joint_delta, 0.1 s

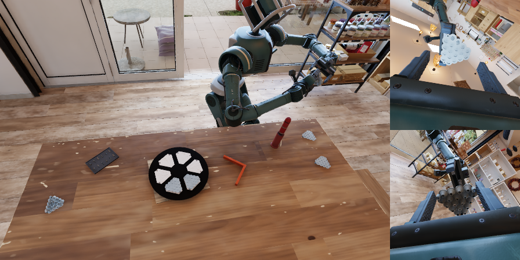R joints 61 53 -54 117 -39 38 -123, 403 -28 374, 0 100 -4, 39 3 92, 77. L joints 73 58 -71 111 -16 39 -59, 426 54 359, 0 -100 0, 94 0 -34, 92. Torso joints 359. Base. Camera 528 -1135 983, -41 52 -75, 76 65 4

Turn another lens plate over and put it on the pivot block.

R478483502515487471472496 L499500501500500500499500 B500500500
